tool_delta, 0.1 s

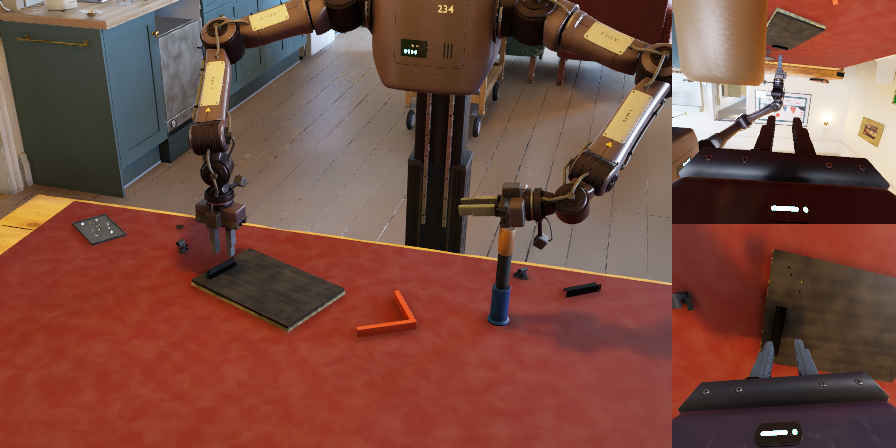R -273 927 1658, 0 100 0, 92 0 -39, 29. L 262 722 1465, -95 16 28, -29 0 -96, 24. Base. Camera 1007, 0 46 89, 100 1 0

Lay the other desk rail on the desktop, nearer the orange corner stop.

R496508495500500478500 L521490453501509500500 B500500500
